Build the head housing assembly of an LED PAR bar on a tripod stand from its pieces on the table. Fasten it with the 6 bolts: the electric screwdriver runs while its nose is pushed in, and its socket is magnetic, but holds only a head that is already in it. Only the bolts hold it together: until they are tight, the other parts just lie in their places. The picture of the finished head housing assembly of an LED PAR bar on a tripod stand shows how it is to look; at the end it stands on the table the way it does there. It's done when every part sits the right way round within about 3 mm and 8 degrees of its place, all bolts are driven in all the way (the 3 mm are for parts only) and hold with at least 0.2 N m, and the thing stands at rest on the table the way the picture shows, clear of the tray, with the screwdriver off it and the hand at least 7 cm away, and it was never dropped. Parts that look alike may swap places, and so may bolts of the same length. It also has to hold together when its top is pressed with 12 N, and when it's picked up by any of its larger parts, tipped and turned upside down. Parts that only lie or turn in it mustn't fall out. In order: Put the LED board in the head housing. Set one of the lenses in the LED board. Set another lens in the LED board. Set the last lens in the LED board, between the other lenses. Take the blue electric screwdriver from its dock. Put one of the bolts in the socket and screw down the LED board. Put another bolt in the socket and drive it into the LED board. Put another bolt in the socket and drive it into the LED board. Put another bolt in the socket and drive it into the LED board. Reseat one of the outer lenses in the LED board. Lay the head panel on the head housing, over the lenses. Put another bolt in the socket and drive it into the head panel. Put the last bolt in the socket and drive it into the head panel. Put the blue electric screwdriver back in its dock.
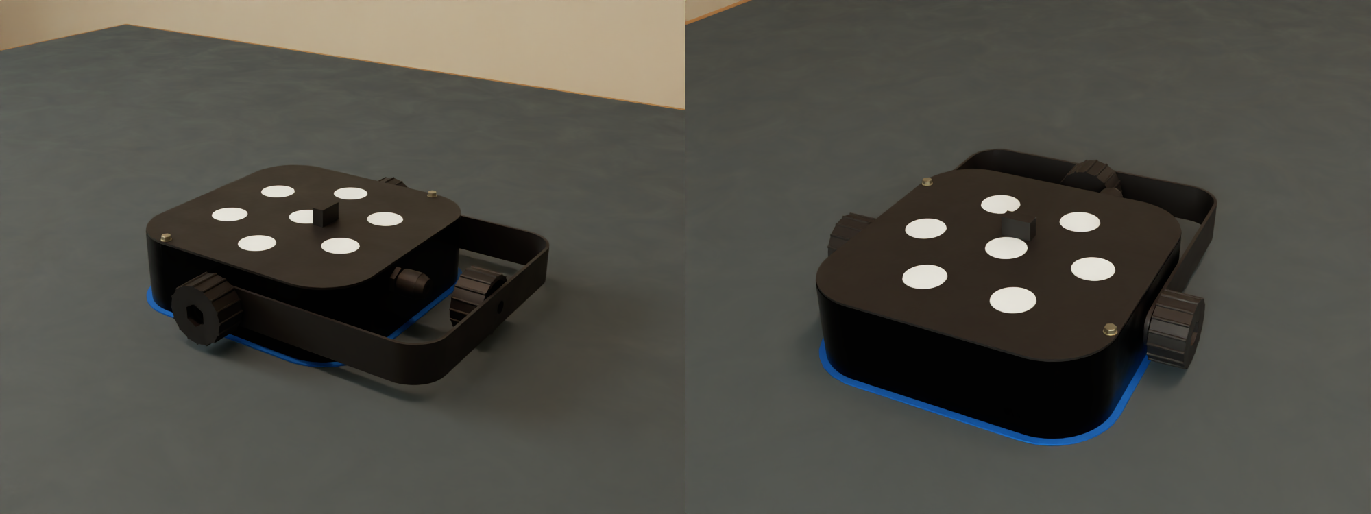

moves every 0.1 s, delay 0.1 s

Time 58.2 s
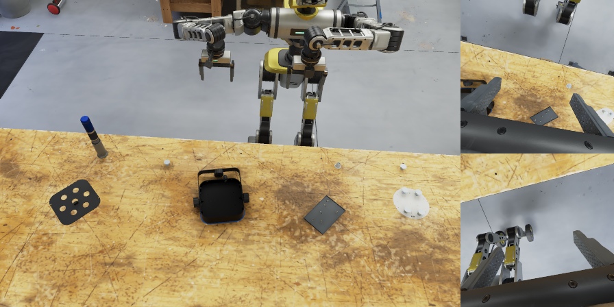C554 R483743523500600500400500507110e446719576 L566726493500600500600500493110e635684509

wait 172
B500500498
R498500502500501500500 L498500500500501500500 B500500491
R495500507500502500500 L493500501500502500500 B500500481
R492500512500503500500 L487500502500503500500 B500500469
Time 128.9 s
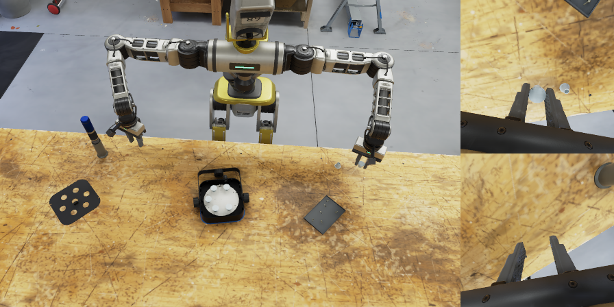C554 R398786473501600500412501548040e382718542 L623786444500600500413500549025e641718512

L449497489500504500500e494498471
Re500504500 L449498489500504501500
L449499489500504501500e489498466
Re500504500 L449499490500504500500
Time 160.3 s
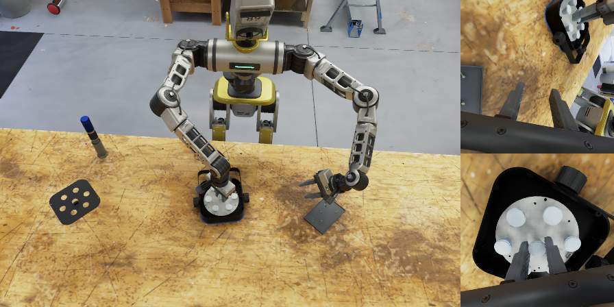C554 R488800416500600500428500569025e441711458 L566784414434572523457439567040e616717468

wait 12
R500501500
R500503500
R501505500
R500505500
R500504500
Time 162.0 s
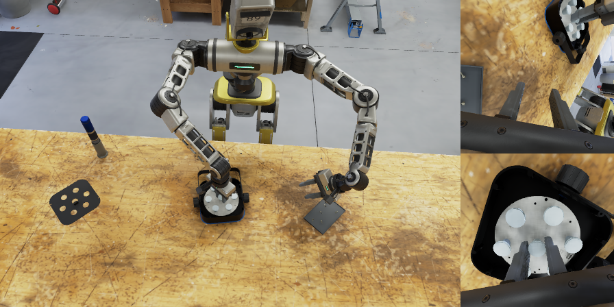C554 R488802416500600500428500569025e442712458 L566784414434572523457439567040e616717468

R500503500
hold
L500500500
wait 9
R500501499
R500500500
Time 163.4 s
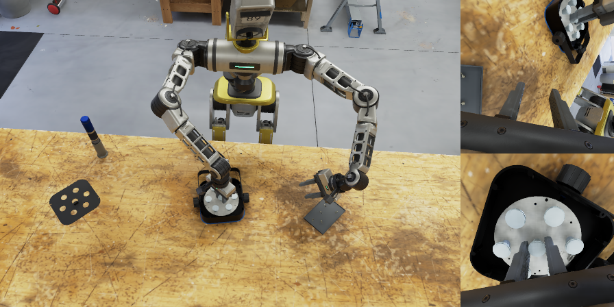C554 R488802415500600500428500569025e442712458 L566784415434572523457440567040e616717468

R500500502
hold
R499500500
hold
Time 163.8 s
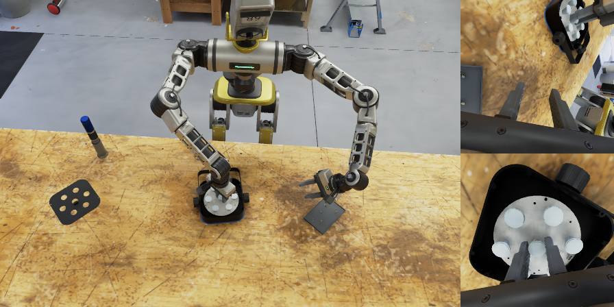C554 R488802416500600500428500569025e442712458 L566784415434572523457439567040e616717468

R501501500
hold
R500500500
R499500500
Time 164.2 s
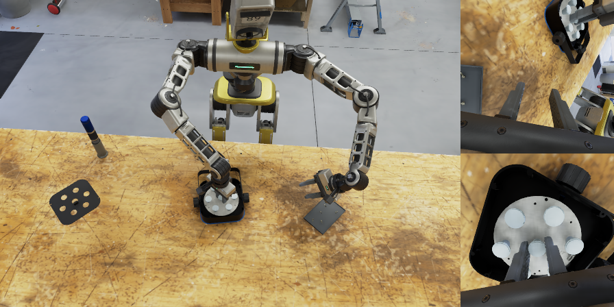C554 R488802416500600500428500569025e442712458 L566784415434572523457439567040e616717468

R500500500
R501500500
R500500501
hold
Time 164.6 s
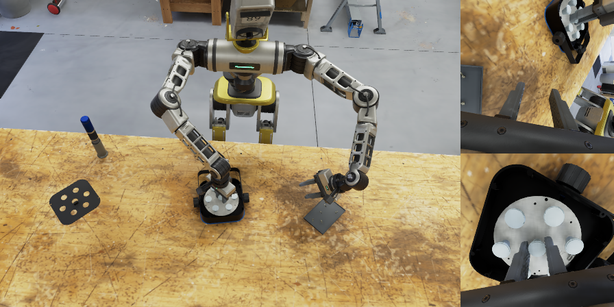C554 R488802416500600500428500569025e442712458 L566784415434572523457439567040e616717468

R499501500
R500501499
hold
R500501500
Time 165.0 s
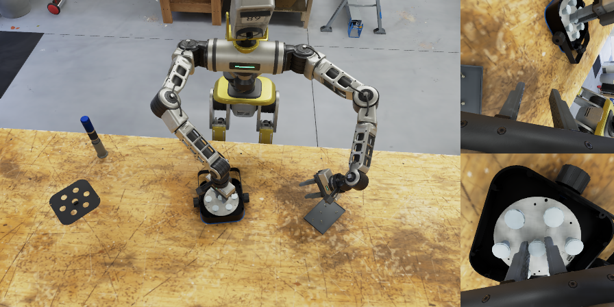C554 R488802416500600500428500569025e442712458 L566784415434572523457439567040e616717468

hold
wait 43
R500502501500500500515
R500502501500500500511
R500501500
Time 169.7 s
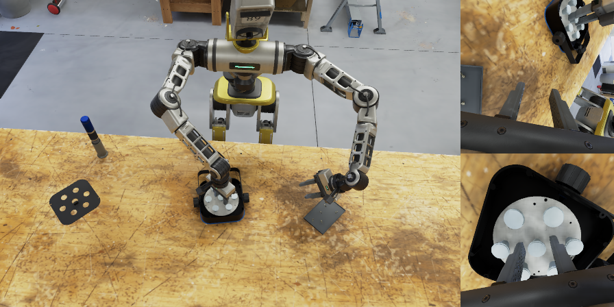C554 R488803416500600500428500569038e442712458 L566784415434572523457439567040e616717468

hold
R500496500 L502501499499500498540
R501490500 L506503496497500493540
R500482500500501500500 L512505492496500488539
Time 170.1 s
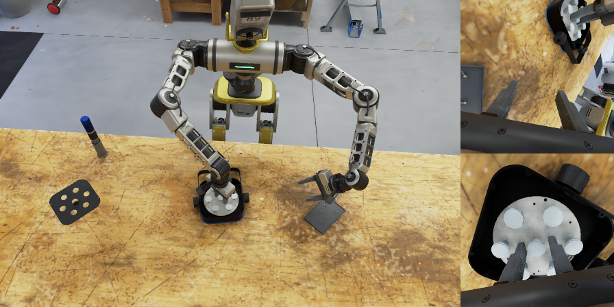C554 R488801416500600500428500569036e441711458 L567784414437575521454443568080e616716468

R498475500500502500500 L517507488495500484500
R492469503500504500500 L522508486494501482500
R482465507500506500500 L524508484493501482500
R473464512500507500522e473470516 L524509483493500482500e494496496
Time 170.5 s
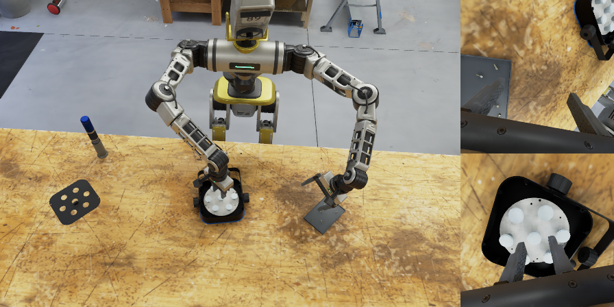C554 R486790417500600500431500572036e438705460 L575787409455588516444459572100e615713466

R466466515500508500500 L524509483493500482500
R461469517500508500500 L523509485494500482500e495499496
R458473519501508500500e462482526 L519506487494500482500
R457477520501508500500e458496529 L515506490494500483500
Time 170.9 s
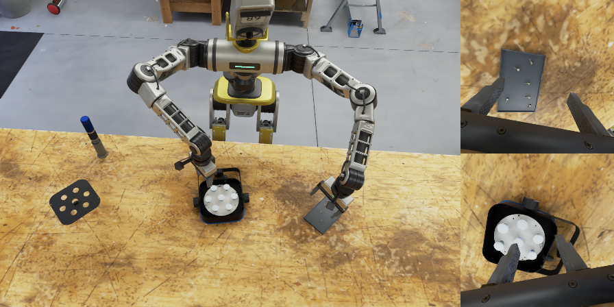C554 R468774424501600499441501581058e420691471 L586791402484599506436485575100e612712464

R456480521501508500500 L512505492494500485500
R455479521500508501500 L507501494496500489500e498499498
R455481522501508501500e463506536 L503501498498500495500
R455482520501508500500 Le500501501
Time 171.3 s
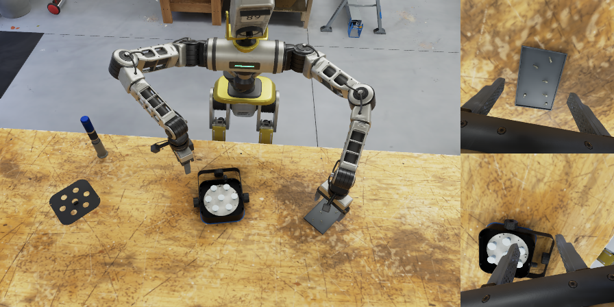C554 R449765433500600499451501587058e403691485 L589792399500600500434500575100e611712463

R453485520501508500500
R454483520500507501500
R454485521500507501500
R453487522501508500500
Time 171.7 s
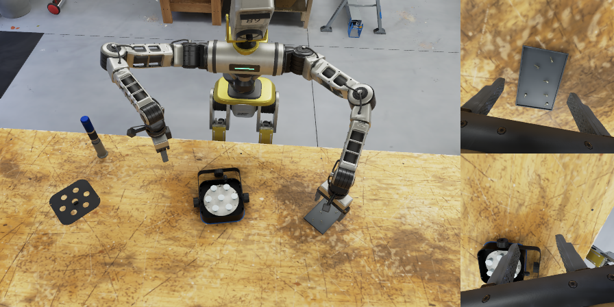C554 R432759441500600499460501592058e393696499 L589792399500600500435500576100e610711463

R453487522501508500500
R453487522501508501500
R453487522501508501500
R453489522500508501500
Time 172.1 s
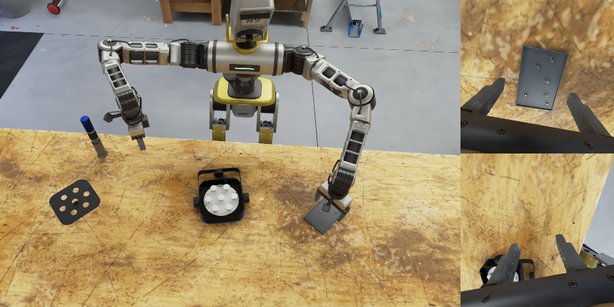C554 R411754450501600500472501596058e385703515 L589792399500600500434500576100e610711463

R452490522500508501500
R452490522501508501500
R452490522501508500500
R452491521501508500500
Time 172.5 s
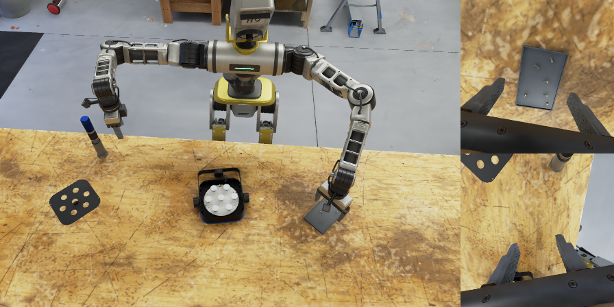C554 R389748461501600499485501599058e382715530 L589792399500600500434500576100e610711463

R451493522501508501500
R451494522500508501500
R452495522500508501500
R454498521501508501500
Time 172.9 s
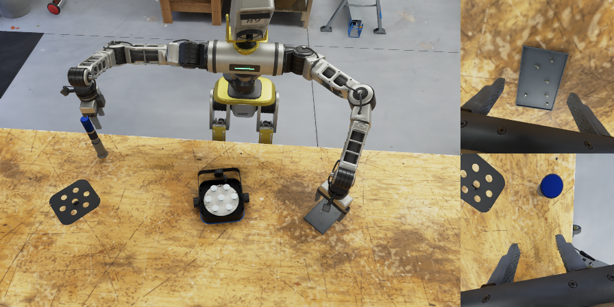C554 R368746470501600499496501600058e382720535 L589792399500600500434500576100e610711463

R458502519501508501500
R467506514500507501500
R480509508500505501500
R491509503
